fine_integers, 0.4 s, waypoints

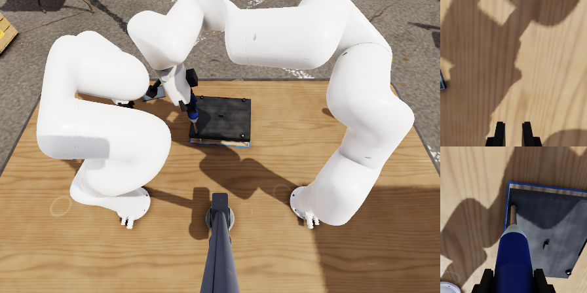R 331 97 263, 1 -24 -97, 100 4 1, 36. L 420 364 152, 1 0 -100, -100 -10 -1, 15. Head 0 63. Camera -97 0 788, 45 0 -89, 0 -100 0
33116,9685,26313,20470,21263,-2454,3624,42047,36413,15213,-23231,21113,-116,1530,-9,11001

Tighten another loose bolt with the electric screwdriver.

33123,9599,25496,20450,21235,-2486,23,42050,36411,15209,-23231,21114,-115,1530,-33,11001
